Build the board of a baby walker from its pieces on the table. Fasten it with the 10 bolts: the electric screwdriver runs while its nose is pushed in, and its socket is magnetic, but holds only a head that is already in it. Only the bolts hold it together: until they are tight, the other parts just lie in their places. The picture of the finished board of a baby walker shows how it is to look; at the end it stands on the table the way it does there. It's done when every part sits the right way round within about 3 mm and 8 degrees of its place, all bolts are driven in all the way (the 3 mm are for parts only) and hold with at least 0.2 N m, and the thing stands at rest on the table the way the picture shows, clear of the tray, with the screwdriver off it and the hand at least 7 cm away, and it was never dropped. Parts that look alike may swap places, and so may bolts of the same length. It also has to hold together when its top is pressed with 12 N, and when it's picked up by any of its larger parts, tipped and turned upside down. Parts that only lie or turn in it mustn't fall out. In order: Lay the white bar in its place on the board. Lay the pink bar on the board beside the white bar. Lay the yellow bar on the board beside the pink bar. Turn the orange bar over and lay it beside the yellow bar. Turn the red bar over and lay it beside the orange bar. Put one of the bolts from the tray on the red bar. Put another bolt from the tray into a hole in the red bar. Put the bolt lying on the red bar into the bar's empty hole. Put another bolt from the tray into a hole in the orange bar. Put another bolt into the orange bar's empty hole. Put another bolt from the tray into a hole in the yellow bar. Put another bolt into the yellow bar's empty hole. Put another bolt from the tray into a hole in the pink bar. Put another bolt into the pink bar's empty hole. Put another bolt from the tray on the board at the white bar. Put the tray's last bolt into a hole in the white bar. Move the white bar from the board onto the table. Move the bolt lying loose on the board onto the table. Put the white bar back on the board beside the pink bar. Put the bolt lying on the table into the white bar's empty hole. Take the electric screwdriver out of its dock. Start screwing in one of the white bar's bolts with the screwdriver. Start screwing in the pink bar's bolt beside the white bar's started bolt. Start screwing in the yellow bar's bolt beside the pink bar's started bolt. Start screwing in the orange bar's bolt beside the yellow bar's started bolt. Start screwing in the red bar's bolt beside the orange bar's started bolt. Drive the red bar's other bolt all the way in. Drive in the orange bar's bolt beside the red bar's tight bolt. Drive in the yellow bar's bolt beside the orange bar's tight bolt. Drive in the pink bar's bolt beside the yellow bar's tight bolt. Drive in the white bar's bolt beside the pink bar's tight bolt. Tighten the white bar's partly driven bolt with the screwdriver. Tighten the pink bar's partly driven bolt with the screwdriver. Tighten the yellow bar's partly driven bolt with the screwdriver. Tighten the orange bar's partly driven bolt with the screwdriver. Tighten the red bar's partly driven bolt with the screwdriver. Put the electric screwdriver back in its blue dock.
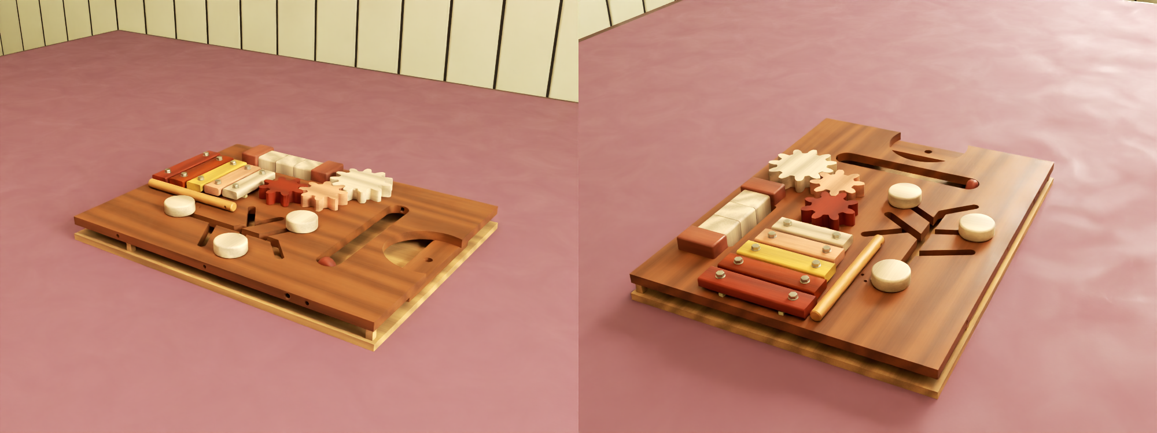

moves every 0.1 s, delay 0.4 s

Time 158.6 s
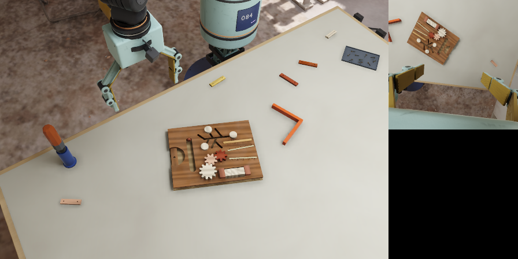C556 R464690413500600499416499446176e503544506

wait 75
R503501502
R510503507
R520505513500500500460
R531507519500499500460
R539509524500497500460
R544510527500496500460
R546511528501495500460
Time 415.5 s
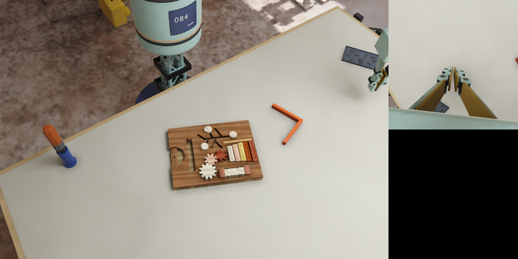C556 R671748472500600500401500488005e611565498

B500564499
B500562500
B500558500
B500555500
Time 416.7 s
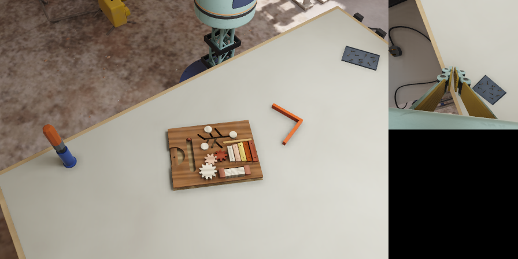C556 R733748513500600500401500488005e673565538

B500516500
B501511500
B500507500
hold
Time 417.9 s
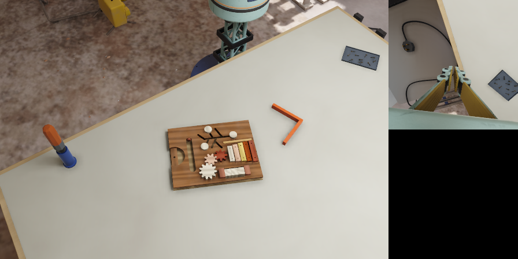C556 R748748522500600500401500488005e688565548

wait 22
R499500500
R491500502502501501500
R482500503504502503540
R474500504508504504540
R472500505513506505540
R473500505517507504540
R476501503519508503500
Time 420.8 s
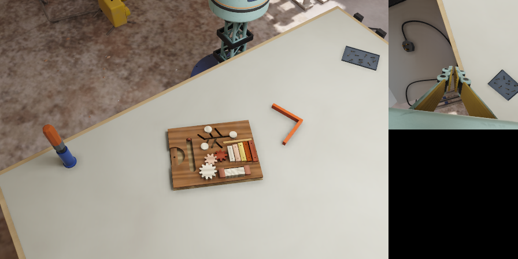C556 R747748523500600501401500489005e688565548

R478501502520509501500
R479501502521509499500
R479501502521509498500
R480501502520509497500
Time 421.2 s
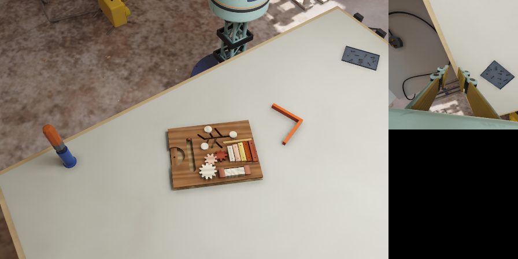C556 R736748524495599515400496496039e684565540

R481501502520509496500
R481501502520510495500
R481502501519511495500
R482502501518511494500
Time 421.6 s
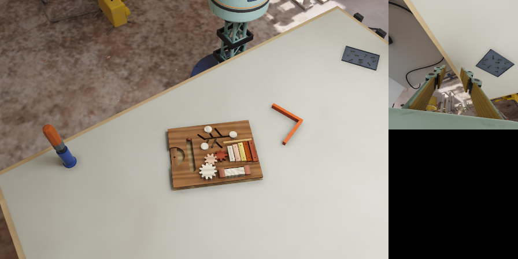C556 R727749525499592540400496507050e678570525

R482502502518511493500
R482504502518512493500
R483503501517513493500
R483502502516513492500
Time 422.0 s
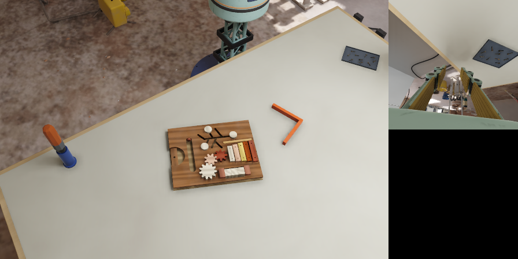C556 R720750526510579560402498520050e670577509

R482502503515513492500
R482503504515514493500
R482503504515515493500
R483503504514515493500
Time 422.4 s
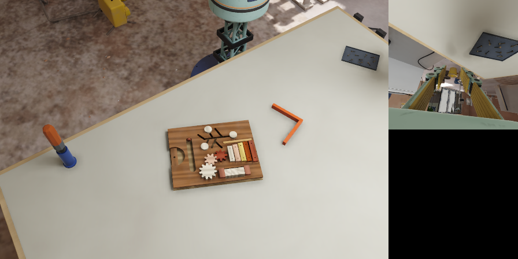C556 R712751527527563573406500535050e661587495

R482503504513516493500
R482503504512516494500
R482504504511516494500
R483504505510517495500
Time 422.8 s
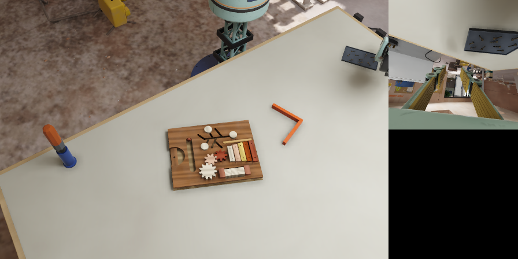C556 R705752528547545576415501552050e651598482

R483503505510518495500
R483502506509518496500
R483503506508518497500
R483503507507518498500
